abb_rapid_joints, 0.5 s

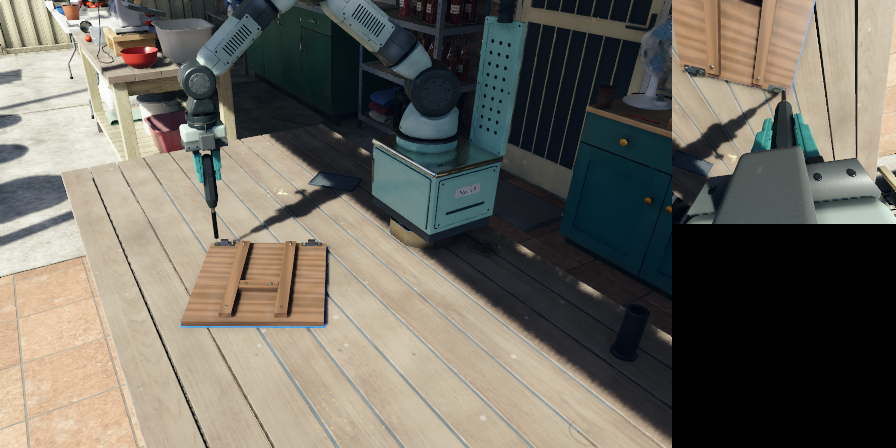R joints 27 44 15 90 -13 48 -91, 516 -185 205, 0 1 -100, 100 -10 0, 29. Camera 830 963 729, -43 -75 -49, -87 50 0
MoveAbsJ [26.6,43.8,14.5,90.2,-12.8,47.8,-91.4], vmax, fine, tool0;
g_MoveTo 29.0;

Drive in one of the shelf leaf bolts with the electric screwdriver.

MoveAbsJ [26.5,44.6,14.3,90.3,-13.1,46.8,-91.2], vmax, fine, tool0;
g_MoveTo 0.0;
